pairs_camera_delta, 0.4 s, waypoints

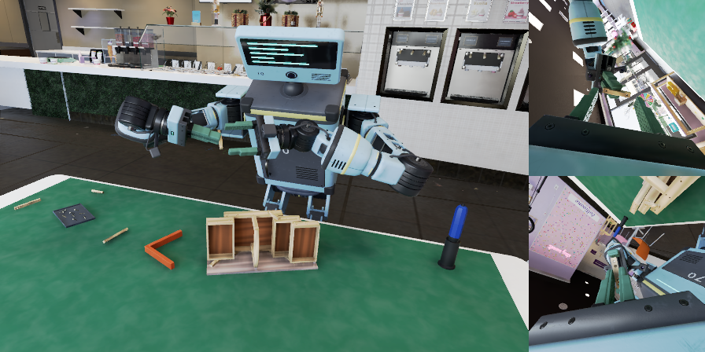R -127 -100 904, 95 28 13, -23 39 89, 9. L -87 -98 912, -96 8 -28, 18 91 -36, 64. Base. Camera 1386, 3 -93 -38

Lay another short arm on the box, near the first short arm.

R: position x=+0 y=+0 z=+0 grip=-3 | L: position x=-18 y=+2 z=-5 | base forward=+0 left=+0 turn_left=+0.0
